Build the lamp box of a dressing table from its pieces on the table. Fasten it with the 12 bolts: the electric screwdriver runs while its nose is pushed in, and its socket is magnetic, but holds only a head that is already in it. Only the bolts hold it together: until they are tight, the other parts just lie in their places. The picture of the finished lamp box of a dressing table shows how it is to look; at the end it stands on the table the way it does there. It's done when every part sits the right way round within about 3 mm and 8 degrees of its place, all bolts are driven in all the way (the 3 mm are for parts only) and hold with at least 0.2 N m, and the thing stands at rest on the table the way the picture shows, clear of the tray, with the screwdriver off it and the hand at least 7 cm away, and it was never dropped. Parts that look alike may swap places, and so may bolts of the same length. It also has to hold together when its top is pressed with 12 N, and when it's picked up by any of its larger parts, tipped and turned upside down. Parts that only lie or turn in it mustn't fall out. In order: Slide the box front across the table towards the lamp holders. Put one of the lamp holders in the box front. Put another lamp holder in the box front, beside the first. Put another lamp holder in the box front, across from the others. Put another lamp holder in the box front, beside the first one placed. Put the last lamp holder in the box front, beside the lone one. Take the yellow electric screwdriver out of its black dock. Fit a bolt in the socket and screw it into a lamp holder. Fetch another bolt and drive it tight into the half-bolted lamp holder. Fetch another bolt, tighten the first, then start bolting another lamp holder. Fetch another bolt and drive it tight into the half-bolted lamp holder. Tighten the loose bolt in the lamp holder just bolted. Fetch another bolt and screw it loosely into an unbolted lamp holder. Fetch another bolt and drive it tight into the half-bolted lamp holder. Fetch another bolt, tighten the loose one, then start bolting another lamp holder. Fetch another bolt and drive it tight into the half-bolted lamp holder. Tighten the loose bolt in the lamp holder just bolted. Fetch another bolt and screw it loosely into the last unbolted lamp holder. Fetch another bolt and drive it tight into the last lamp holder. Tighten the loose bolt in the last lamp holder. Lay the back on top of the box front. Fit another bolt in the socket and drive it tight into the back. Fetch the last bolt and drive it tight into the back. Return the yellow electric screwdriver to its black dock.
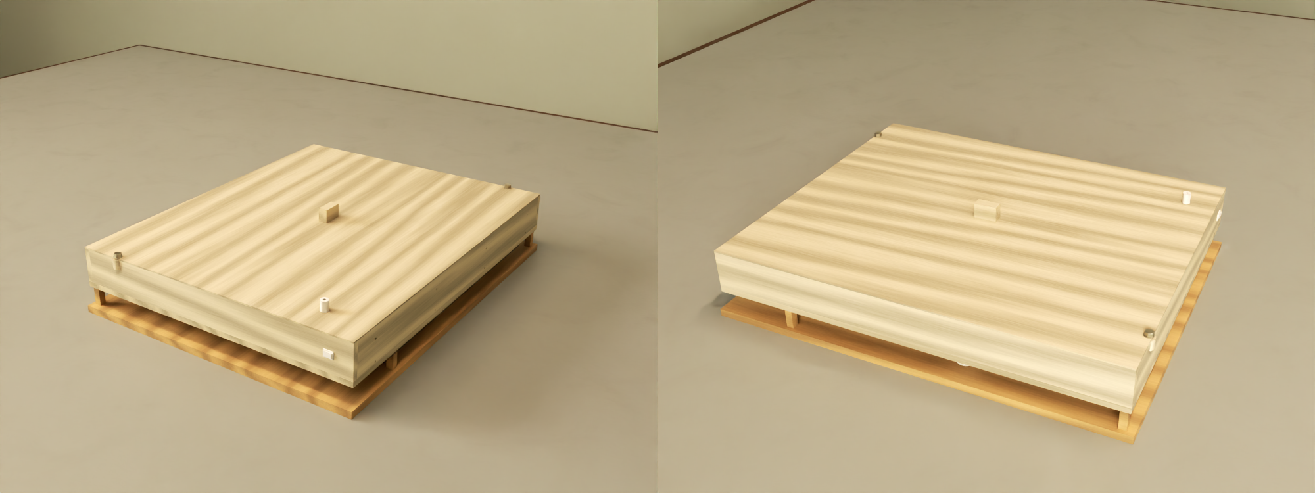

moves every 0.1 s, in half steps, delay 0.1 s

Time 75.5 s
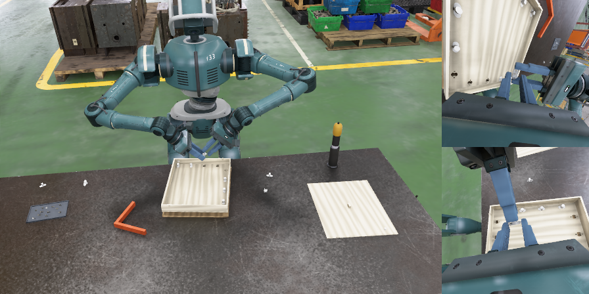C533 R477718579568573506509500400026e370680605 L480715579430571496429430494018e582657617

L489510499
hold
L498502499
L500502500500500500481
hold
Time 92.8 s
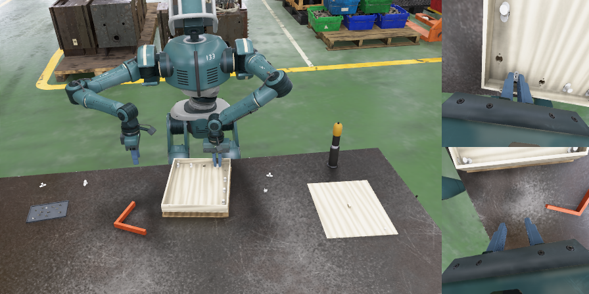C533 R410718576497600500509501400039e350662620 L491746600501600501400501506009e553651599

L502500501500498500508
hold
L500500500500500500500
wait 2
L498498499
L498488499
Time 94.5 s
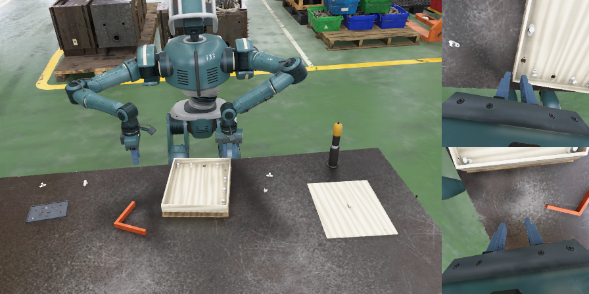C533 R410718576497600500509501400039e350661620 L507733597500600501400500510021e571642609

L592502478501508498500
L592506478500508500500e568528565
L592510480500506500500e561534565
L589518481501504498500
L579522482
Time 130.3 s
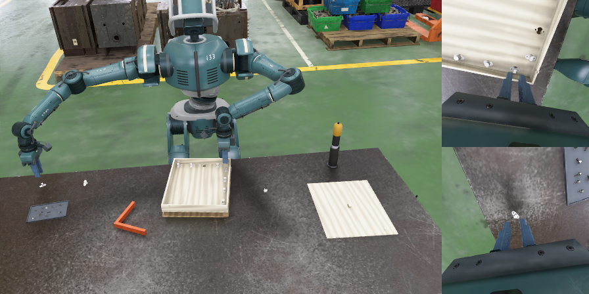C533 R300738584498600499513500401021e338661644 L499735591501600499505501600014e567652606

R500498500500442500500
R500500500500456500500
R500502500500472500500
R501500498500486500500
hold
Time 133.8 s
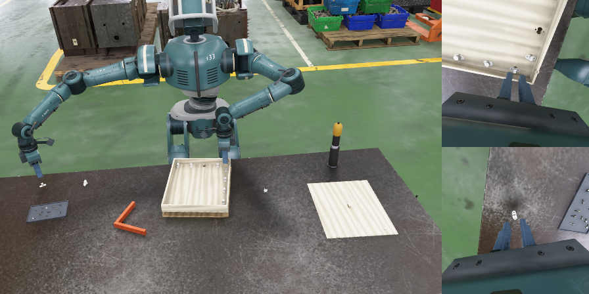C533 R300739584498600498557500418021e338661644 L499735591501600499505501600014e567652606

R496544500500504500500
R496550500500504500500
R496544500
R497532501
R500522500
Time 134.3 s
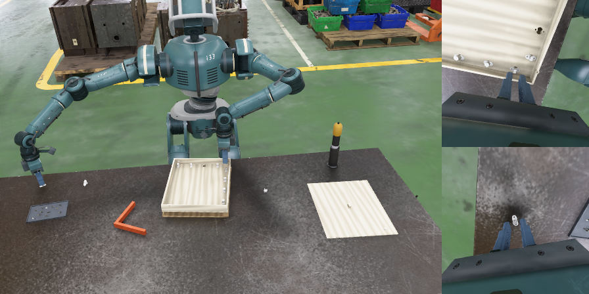C533 R299750584499600499555500417021e341666639 L499735591501600499505501600014e567652606

R502512501
hold
hold
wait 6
R500502500
R500506500
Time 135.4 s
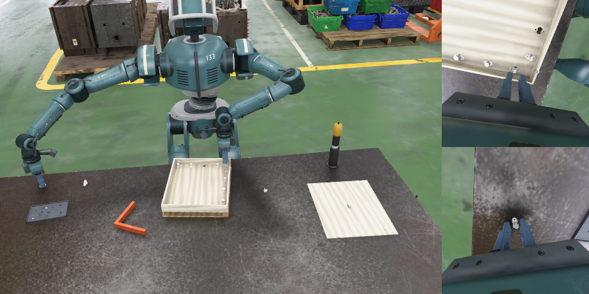C533 R299752584498600498555500417021e341668639 L499735591501600499505501600014e567652606

R502508501
R499508502
R499508502
R500500500
hold
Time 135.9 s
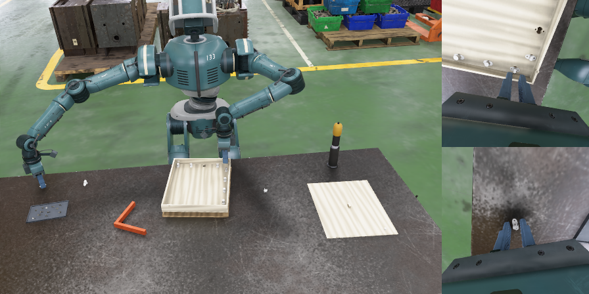C533 R300753584498600498555499417021e342669638 L499735591501600499505501600014e567652606

hold
hold
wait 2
R500500500500500500479
hold
hold
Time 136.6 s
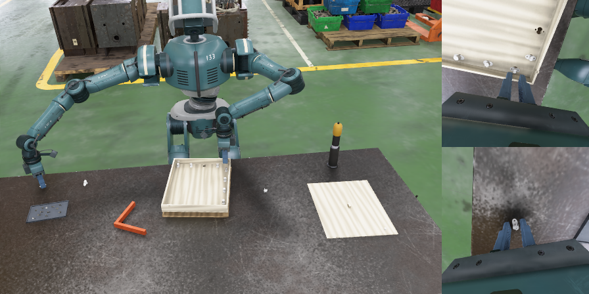C533 R300753584498600499555500417018e341668638 L499735591501600499505501600014e567652606

hold
hold
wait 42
L500500500500500500524
R499490502 L504500497500494500500
R498474504 L508498493500482500500
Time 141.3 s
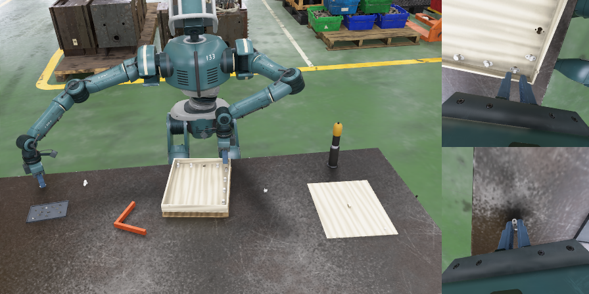C533 R300753584498600499555500417010e341668638 L499735591501600499505501600022e567652606

R500448500 L515498488500466500500
R504426497 L524496481500450500500
R517422493500498500500 L531496475500438500500
R535436489500494500500 L533496475500432500500
R558460483501490498500 L533496476500432500500
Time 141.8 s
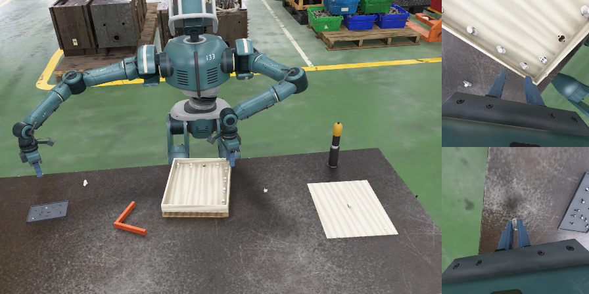C533 R302737583498600498556500417010e338661645 L505734586502600500463501593038e571653608

R580482476501488498500 L530496477500432500500e517496511
R593496472500486500500 L530498477500432500500
R601502471500484500500 L530498477500432500500
R601502474501484498500 L531498475500432500500
R599500475501486498500 L531498475498432499500
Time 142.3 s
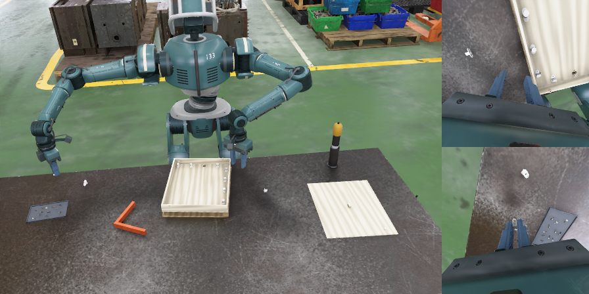C533 R325733577498600498566500425010e337657648 L514733581501600501414500552038e576653612

R597498474500486500500 L533500476500432500500
R598494472500484500500 L533498476500432500500e511496510
R596494471500484500500e508516471 L531496475500432500500
R594500470501484498500 L529496474500432500500e508496506
R596502471501484498500 L530498477501432498500
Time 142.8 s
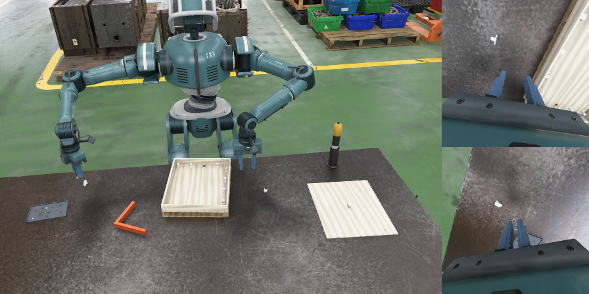C533 R352732570498600498576500435010e339659642 L523733575500600502401500489038e580653615

R599496466498484499500 L531494475498432499500
R600500468500484500500 L533500479500430500500
R597496469500486500500 L533498476500432500500
R596496471500486500500 L531498475500432500500
R595498473500484500500e532514442 L531498475500432500500
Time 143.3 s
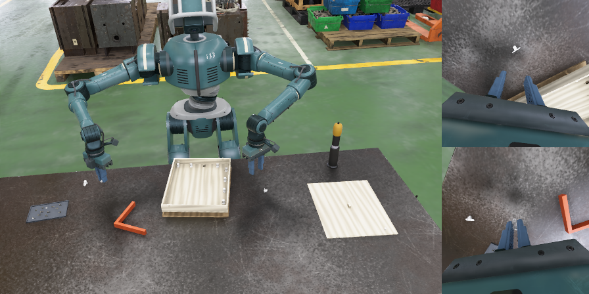C533 R378732561499600498585500447010e345666629 L531732569499600502427501431038e582653617

R597498474500484500500 L530500477500432500500e502496501
R601496476499484497500 L528500476500434500500
R603498475499484497500 L523508478498446499500
R603504470500484500500 L514530487500464500500
R601500467500486500500 L506534492500480500500
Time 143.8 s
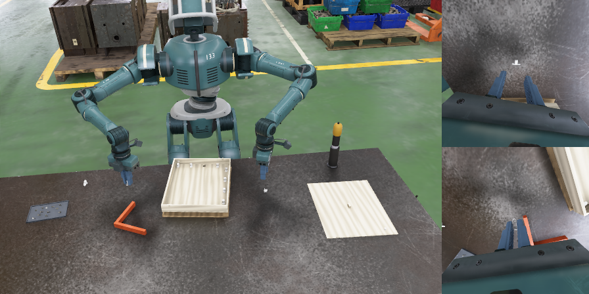C533 R406731554500600498592500461010e356669614 L538733563499600501476501403038e582654618

R599498470500486500500 L504528497
R595498473500484500500 L501516498
R595500473498484499500
R596498471498484499500 L500500500500500500500
R598494472500484500500
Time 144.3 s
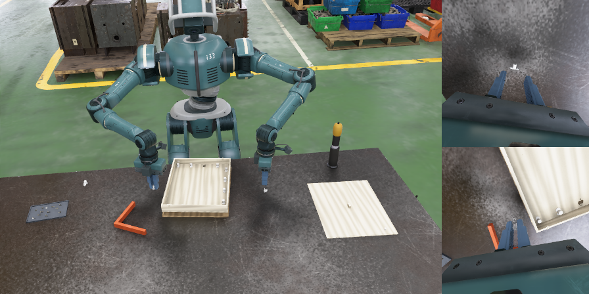C533 R432731546500600498597500474010e376672599 L538739562499600501482501402038e581657617

R598494472500486500500
R595498473498486499500
R595500473498484499500
R598498472498484499500
R588502474498486499500
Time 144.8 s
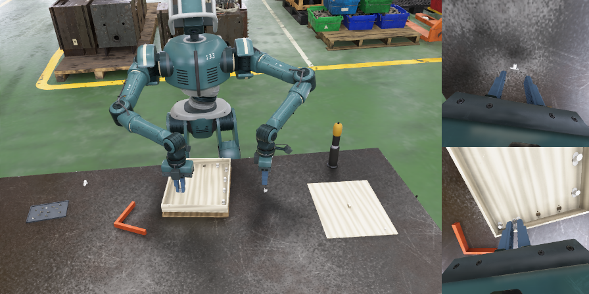C533 R459730539500600498599500488010e401672590 L538738562499600501482501402038e581657617

R567514479498490499500
R541522485500494500500
R517524493
R504518497
R500508500498500499500
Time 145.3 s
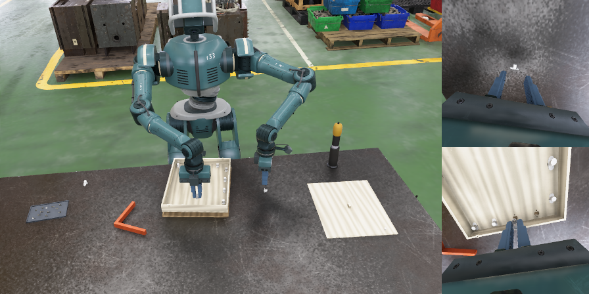C533 R472735535500600498600500495010e421671589 L538738562499600501482501402038e581657617

hold
hold
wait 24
R499508497
R496516495
R496528495
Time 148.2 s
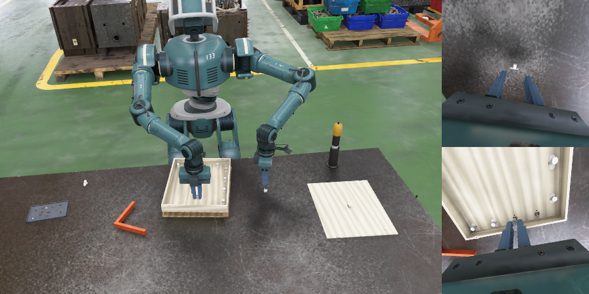C533 R472736535501600498600499495010e421672589 L538738562499600501482501402038e581657617

R498536495
R500538496
R500532496499500502500
R499520497
R501510498
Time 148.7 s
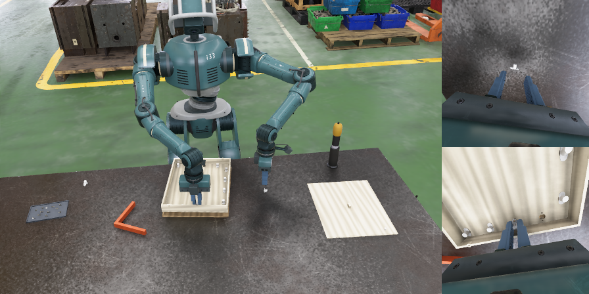C533 R471744534500600498600500495010e425675591 L538738562499600501482501402038e581657617

hold
hold
R500500500
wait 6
R500502500
R498506499
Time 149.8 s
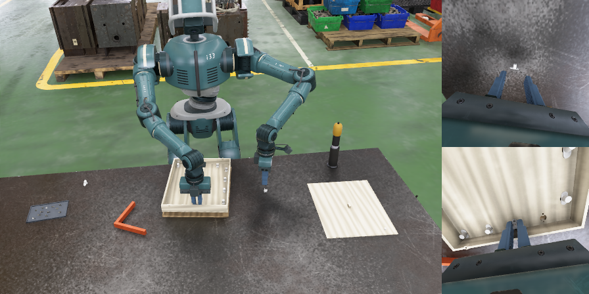C533 R471746533500600497600500495010e426676591 L538738562499600501482501402038e581657617

R498508499
R498506499
R500500500
hold
hold
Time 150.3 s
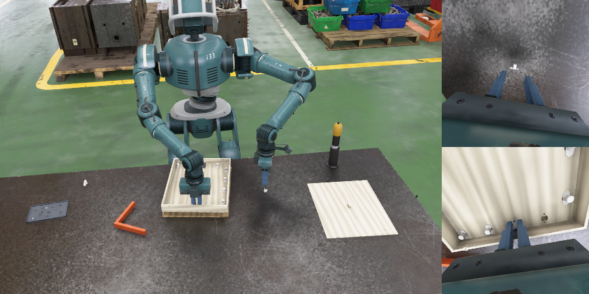C533 R471746533500600497600500495010e426676591 L538738562499600501482501402038e581657617

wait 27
R500498500
R500496500
hold
hold
hold
hold
hold
hold
hold
hold
R500502500
R500506500
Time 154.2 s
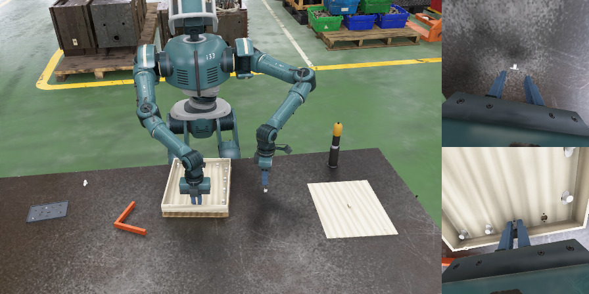C533 R471746533500600497600500495010e426676591 L538738562499600501482501402038e581657617

R502508501
R500500500
hold
hold
hold
